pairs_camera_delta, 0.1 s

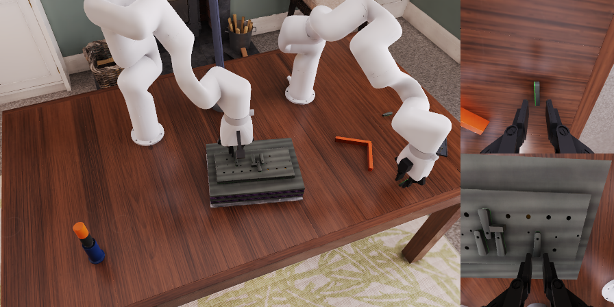R 17 -15 1279, -1 64 77, -99 10 -10, 16. L 596 85 1308, 0 64 77, 46 68 -56, 26. Camera 1861, 1 -64 -77

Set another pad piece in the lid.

R: position x=+0 y=+0 z=+0 | L: position x=+0 y=+0 z=+0 rotation rx=+0.0 ry=-0.2 rz=-0.2
